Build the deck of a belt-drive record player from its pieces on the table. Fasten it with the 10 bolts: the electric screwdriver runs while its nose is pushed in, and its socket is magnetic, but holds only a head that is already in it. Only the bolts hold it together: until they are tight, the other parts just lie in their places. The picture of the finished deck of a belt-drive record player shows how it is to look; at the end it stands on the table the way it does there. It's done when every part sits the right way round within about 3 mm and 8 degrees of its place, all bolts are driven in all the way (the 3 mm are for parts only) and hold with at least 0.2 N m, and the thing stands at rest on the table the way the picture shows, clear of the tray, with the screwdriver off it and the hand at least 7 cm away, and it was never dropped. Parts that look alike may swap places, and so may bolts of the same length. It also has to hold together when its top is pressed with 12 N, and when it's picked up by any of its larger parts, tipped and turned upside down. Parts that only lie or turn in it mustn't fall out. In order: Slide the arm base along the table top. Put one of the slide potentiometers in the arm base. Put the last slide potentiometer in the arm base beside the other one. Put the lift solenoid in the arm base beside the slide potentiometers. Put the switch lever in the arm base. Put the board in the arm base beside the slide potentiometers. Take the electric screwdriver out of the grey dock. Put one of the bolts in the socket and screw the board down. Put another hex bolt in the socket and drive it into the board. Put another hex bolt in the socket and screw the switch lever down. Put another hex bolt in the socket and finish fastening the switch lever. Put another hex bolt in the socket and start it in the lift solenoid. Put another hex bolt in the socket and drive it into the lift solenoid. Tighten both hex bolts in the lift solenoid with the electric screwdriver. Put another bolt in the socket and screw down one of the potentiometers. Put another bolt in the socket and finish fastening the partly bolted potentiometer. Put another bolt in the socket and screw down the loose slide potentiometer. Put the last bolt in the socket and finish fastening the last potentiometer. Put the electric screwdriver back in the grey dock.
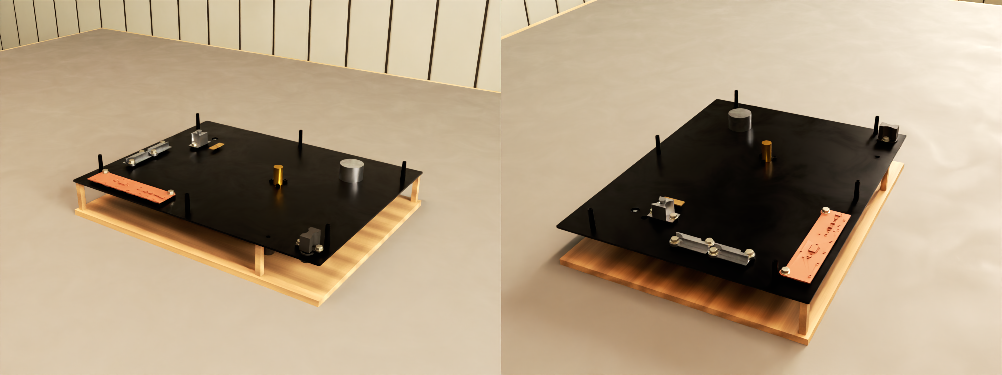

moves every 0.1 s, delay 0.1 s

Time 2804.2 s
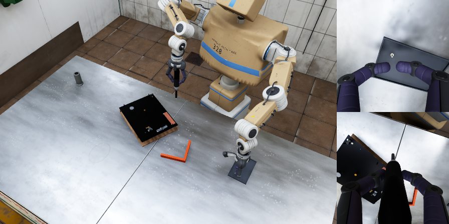C548 R513759539501600498596498472022t500481646i500520646e504675593 L585806429500600500518500598010t500514630i500487630e618719468

L502497503500500500500
hold
L501498503
hold
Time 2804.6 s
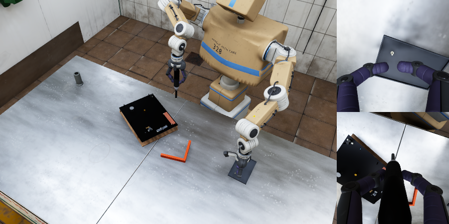C548 R513759539501600498596498472022t500481646i500520646e504675593 L586806429500600500518500598012t500515630i500486630e618719468

hold
hold
hold
hold
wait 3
